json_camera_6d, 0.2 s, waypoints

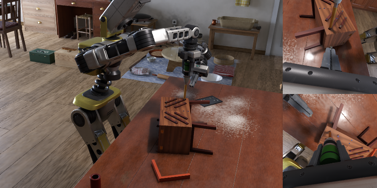R 231 -109 1660, -3 91 41, 58 35 -73, 37. L 276 -51 1803, -40 86 -32, -86 -23 45, 2. Base. Camera 885, 2 -91 -41
{"right": {"position": [0.231, -0.109, 1.660], "rotation": [0.812, -0.216, 0.542, 0.583, 0.351, -0.733], "gripper": 0.037}, "left": {"position": [0.276, -0.051, 1.803], "rotation": [-0.308, -0.458, -0.834, -0.864, -0.232, 0.447], "gripper": 0.002}, "base": [0.000, 0.000, 0.000]}

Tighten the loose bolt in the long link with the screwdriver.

{"right": {"position": [0.232, -0.108, 1.660], "rotation": [0.810, -0.221, 0.543, 0.585, 0.349, -0.732], "gripper": 0.000}, "left": {"position": [0.277, -0.051, 1.803], "rotation": [-0.308, -0.458, -0.834, -0.864, -0.233, 0.447], "gripper": 0.000}, "base": [-0.001, 0.000, 0.000]}
